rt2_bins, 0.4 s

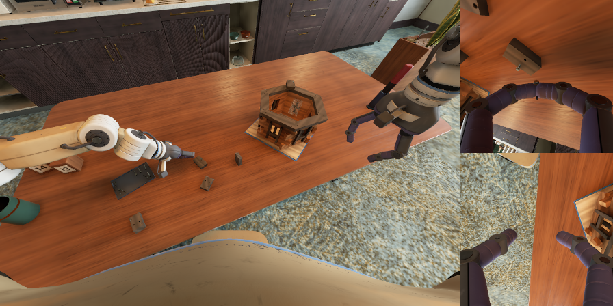R 330 -339 261, 0 0 -100, 92 39 0, 49, tips 0 -33 146, 0 32 146. L 438 167 54, 39 -40 -83, 16 92 -36, 0, tips 0 7 129, 0 -6 130. Base. Head 0 55. Camera 95 0 575, 57 0 -82, 0 -100 0

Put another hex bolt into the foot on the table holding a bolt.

0 128 128 128 128 128 128 156 128 128 128 128 128 128 128 122 129 81 166 201 255 128 128 128 128 128 128 128 128 128 128 128
